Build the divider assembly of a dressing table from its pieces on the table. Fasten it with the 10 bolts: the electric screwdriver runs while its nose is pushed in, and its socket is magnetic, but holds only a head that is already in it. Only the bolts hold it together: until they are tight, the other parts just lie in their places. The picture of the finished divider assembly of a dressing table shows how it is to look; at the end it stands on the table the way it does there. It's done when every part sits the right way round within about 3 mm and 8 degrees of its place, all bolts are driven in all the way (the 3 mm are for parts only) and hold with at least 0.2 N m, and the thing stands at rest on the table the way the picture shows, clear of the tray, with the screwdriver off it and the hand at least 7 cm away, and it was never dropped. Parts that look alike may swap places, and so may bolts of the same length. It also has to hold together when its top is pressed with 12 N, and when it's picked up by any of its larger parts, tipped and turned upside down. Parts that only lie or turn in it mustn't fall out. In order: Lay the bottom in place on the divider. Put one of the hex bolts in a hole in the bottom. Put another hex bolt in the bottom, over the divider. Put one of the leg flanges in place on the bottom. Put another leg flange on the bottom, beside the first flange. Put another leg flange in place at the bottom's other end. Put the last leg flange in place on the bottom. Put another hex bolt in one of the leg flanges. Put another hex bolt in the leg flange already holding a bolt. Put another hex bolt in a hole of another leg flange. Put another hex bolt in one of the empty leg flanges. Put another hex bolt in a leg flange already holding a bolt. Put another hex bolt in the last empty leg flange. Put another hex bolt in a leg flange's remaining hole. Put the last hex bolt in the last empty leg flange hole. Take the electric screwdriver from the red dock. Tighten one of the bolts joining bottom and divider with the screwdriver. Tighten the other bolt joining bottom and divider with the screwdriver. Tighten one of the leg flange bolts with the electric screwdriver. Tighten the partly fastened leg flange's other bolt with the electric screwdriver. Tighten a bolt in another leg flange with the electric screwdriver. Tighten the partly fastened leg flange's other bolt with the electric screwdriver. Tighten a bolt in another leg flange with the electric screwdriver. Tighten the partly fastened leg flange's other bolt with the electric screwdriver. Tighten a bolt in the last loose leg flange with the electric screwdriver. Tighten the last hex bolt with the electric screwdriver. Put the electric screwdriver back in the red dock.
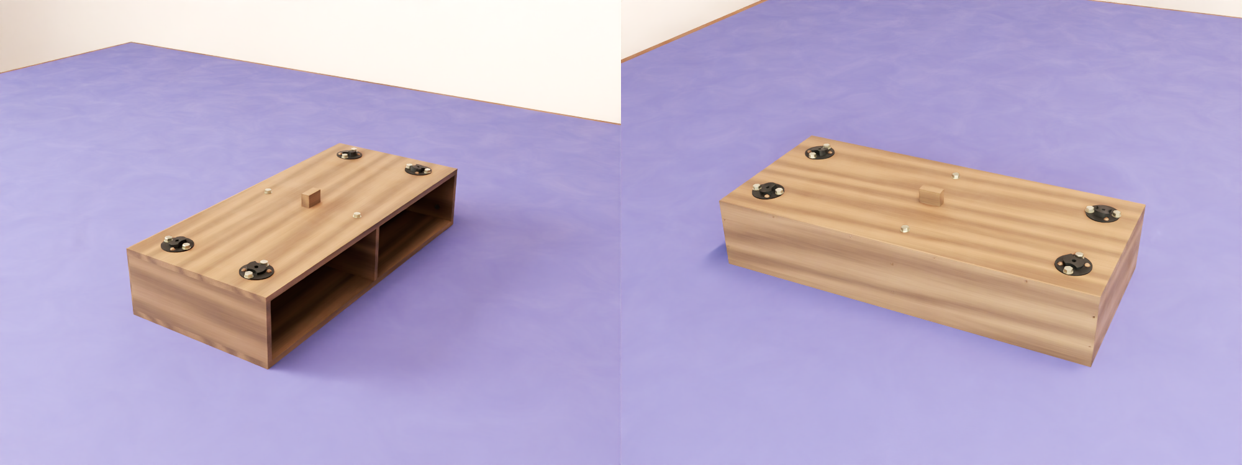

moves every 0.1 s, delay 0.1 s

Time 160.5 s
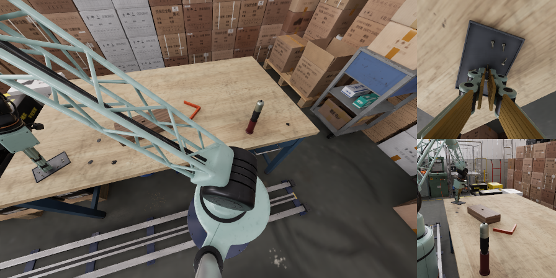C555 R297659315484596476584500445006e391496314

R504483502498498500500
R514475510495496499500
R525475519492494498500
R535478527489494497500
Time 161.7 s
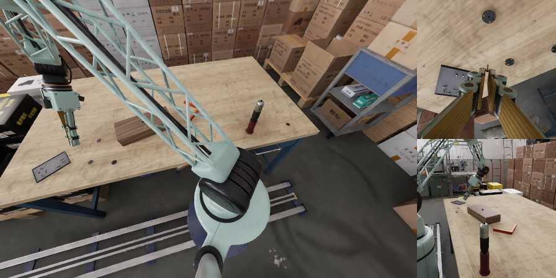C555 R333642344491582444589482459006e411490346

R544496533485501501500
R543496533485501502500
R542497532486501504500
R542498532485502505500
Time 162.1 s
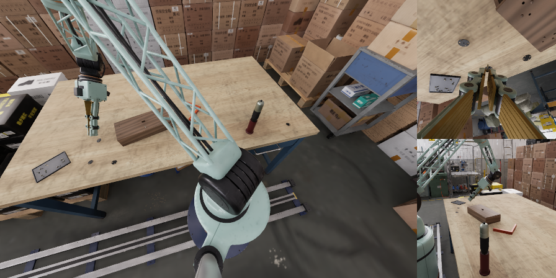C555 R351640357487570430589478461006e421494364

R542499532485503506500
R542500533485504507500
R543500532485504508500
R544500533485505509500
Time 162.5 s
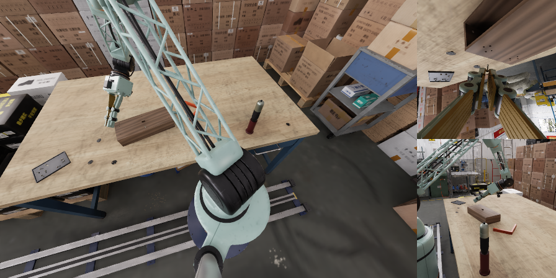C555 R369639371477553419589478460006e433502383

R542499533484506511500
R541500533484507513500
R540502531485507514500
R537503528486507515500
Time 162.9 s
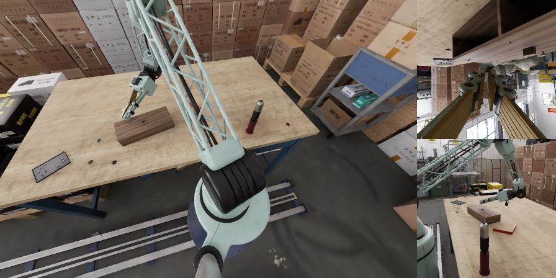C555 R387639385462531413588484456006e448514403

R531505524487506515500
R521507516490504513500
R512508509492502510500
R505508503
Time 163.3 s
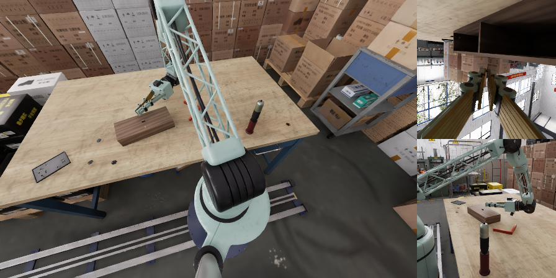C555 R400641395450507414586494449006e461530418

R501507501498500502500
R500504500
R500502500
hold
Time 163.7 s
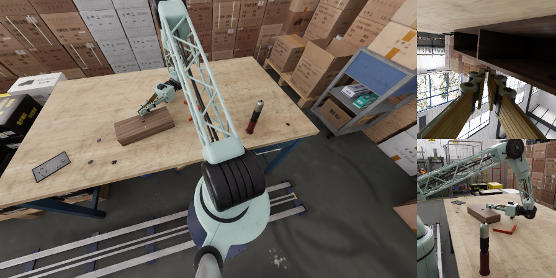C555 R401644396449501414586496449006e461537421

hold
hold
hold
hold
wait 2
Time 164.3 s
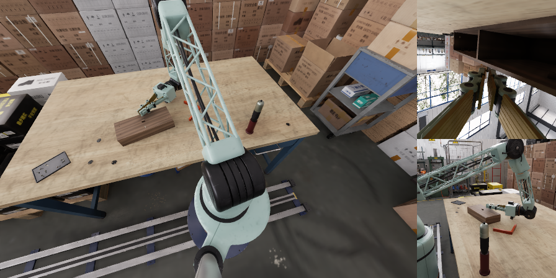C555 R401644396449501414586496449006e461537421

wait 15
R499501501
R498502503
R498503503
hold
R500502501
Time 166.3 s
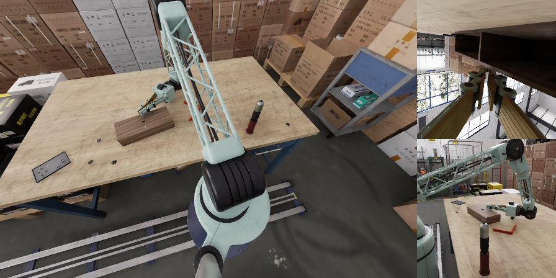C555 R400645396449501414586496449006e461538421

R500502501
hold
R499501500
hold
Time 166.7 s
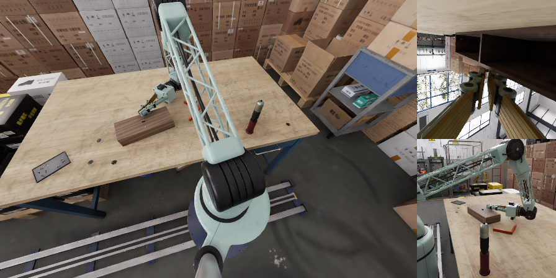C555 R400645397449501414586496449006e461538422

R500502500
R500502500
R500503500
hold
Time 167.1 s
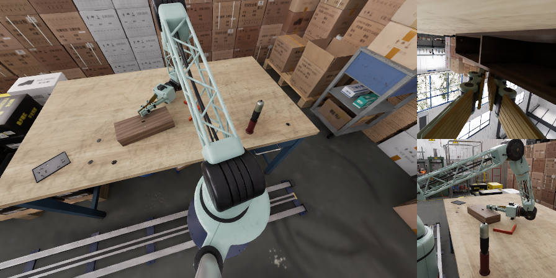C555 R400646397449501414586496449006e461539422

hold
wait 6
R500500500500500500514
R500500500500500500505
hold
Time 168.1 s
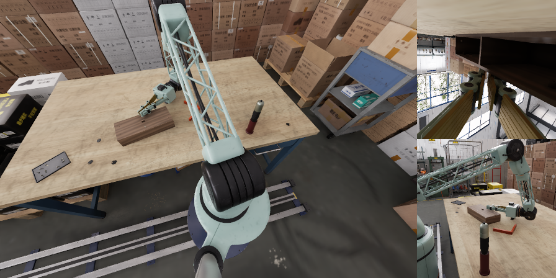C555 R400646397449501414586496449006e461539422

hold
hold
hold
hold
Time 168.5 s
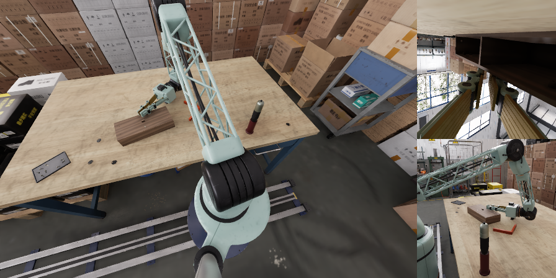C555 R400646397449501414586496449011e461539422

hold
hold
hold
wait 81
R501497500
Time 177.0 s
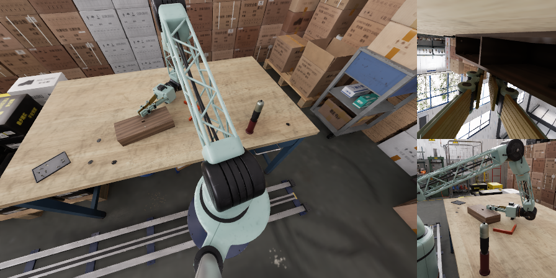C555 R400646397449501414586496449011e461539422

R501490500
R499486498504498498540
R494486494511495494540
R487489486518490491540
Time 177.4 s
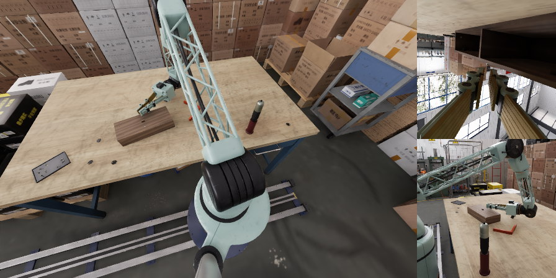C555 R400642396451505413587496450013e461535420

R480492476524485489531
R473496469528483489500
R470497465529482490500
R470498465528482491500
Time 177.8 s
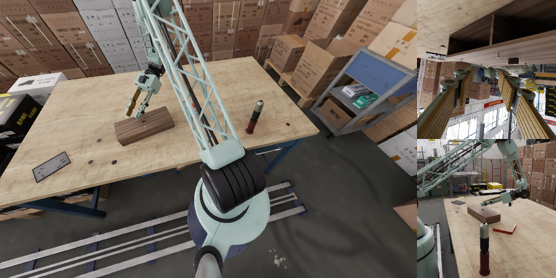C555 R391639386471540413595498468052e450513403

R471499465526483493500
R473500464525484495500
R473500462524485497500
R475500462523485498500
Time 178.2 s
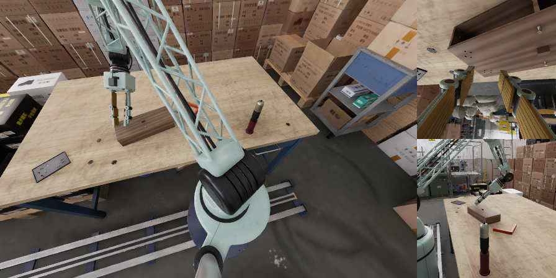C555 R379639370496570429600496491052e434493376

R477501461522485499500
R478502460521484501500
R478503461519484503500
R476503460519485504500
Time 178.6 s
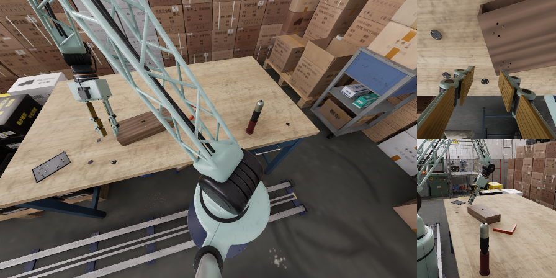C555 R369640354510588454599496513052e425480349

R474504461519484505500
R472504460518484507500
R472507462517484508500
R472509463515484509500
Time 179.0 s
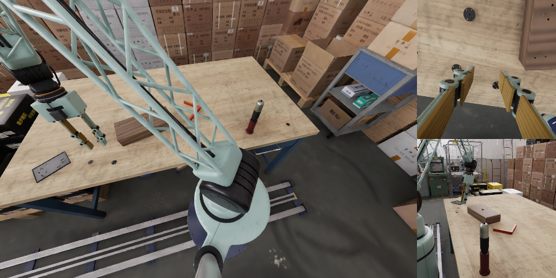C555 R358643337510598481594497535052e420472325

R475511468513485509500
R481514475511487509500
R487513484507490507500
R493512491504494505500
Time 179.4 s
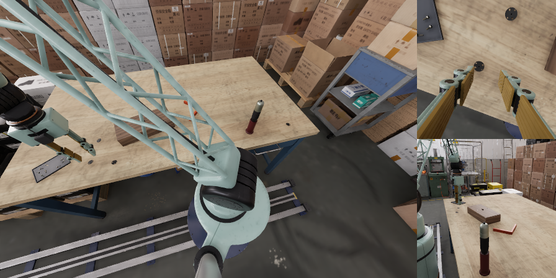C555 R348648325501600500584499554052e416470307

R498509497502497503500
hold
hold
R500500501
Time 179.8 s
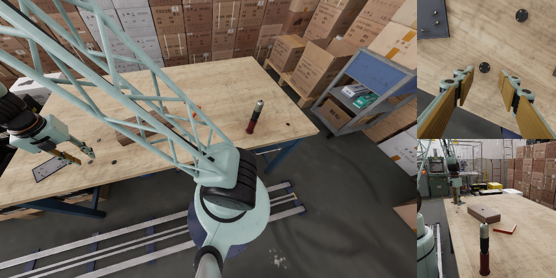C555 R347650323498600503582500557052e415470304

hold
hold
hold
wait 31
R500502499500500500481
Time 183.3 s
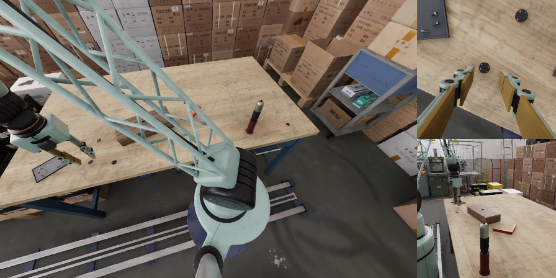C555 R347651323498600503582500557052e415470304

R500508498
R500514496
R500517496
R499516497
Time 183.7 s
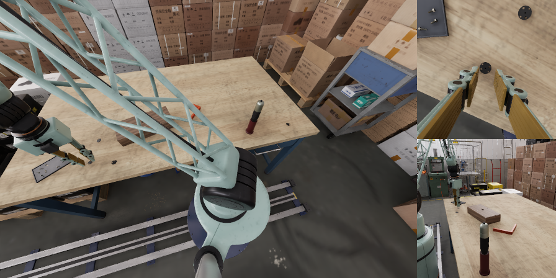C555 R347655322498600503582500557033e413472304

R499512499500500501500
R500509499
R500506500
R500504500
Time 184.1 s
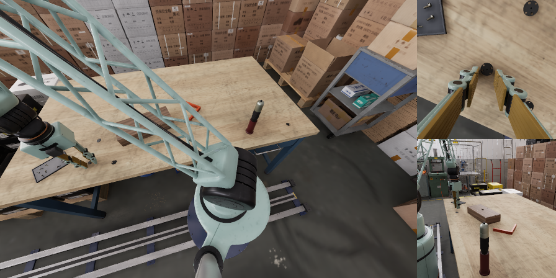C555 R347659321498600503582500557033e409475305

hold
R500501500
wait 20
R499500500
hold
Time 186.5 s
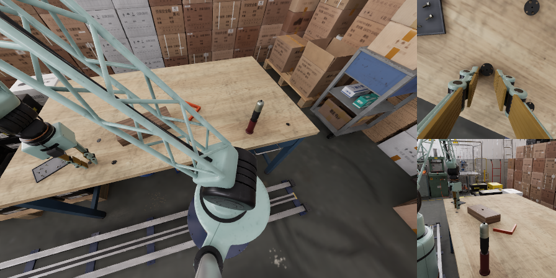C555 R347660321498600503582500557033e409476305

R499501499
R500501499
hold
hold
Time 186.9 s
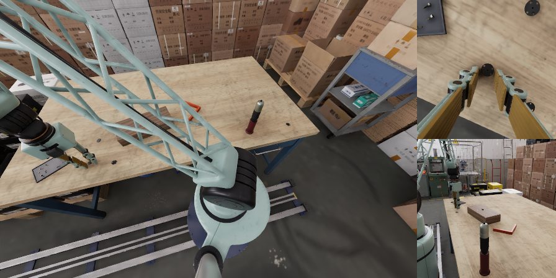C555 R346660321498600503582500557033e408476305

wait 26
R500501499500500500482
hold
hold
hold
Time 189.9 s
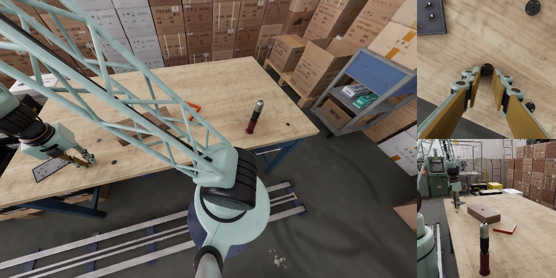C555 R346660321498600503582500557025e408476305

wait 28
R500498501
R500490501
R502480503501499500500
R508472511502494498500
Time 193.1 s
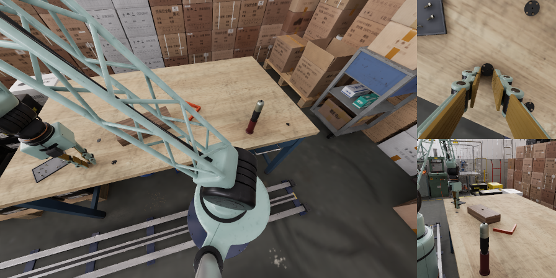C555 R347659321497600503582500557024e410475304

R513470518504487495500
R517475522507478489500
R518483523511472483500
R518490524513471479500
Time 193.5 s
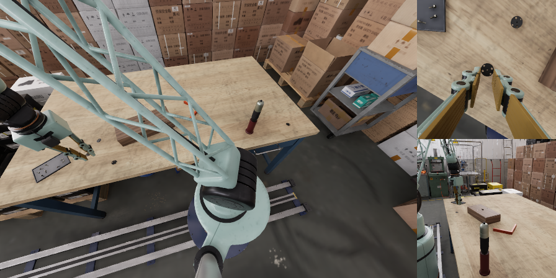C555 R350648326500600506573496568024e417468304

R517492523514472477500
R517494523514472477500
R517495522514472476500
R516496522515474475500
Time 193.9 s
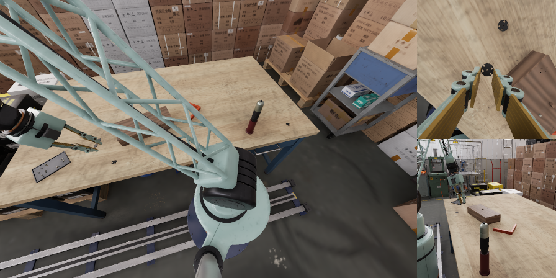C555 R359643338523593528529466590025e411472300

R516496520515475473500
R515497519515476472500
R515498518515477472500
R515499518515478471500
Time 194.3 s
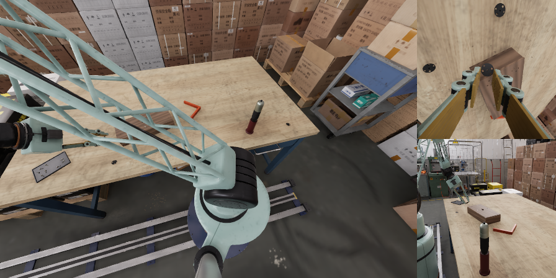C555 R366641346538575554480450584025e400481293

R515498519515478470500
R514498519515479469500
R514498518515480469500
R514499519515481468500
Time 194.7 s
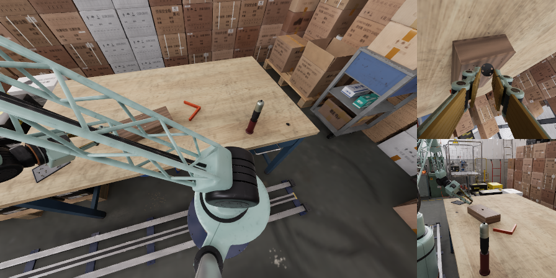C555 R371640354543550575441452565025e387495286

R514500518514483468500
R513502518513484469500
R513503518512486472500
R514505518509490478500
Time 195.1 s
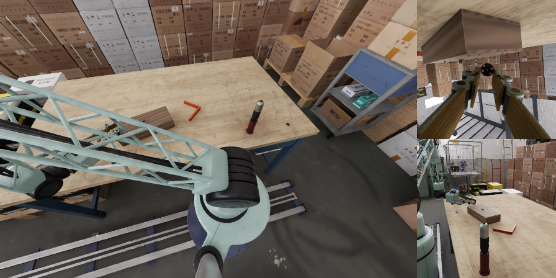C555 R378640362534514593409480536025e374513283

R513507515506495485500
R509508510503499492500
R504509505501501497500
R502508502
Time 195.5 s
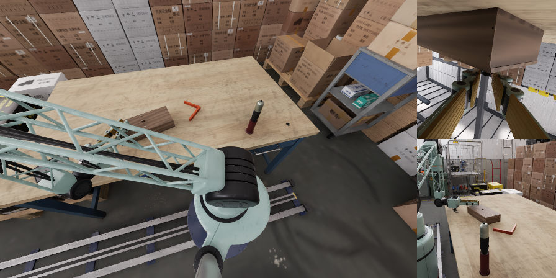C555 R382642368526498597403500526024e367527287

R501506500
R500503500
hold
R500500500
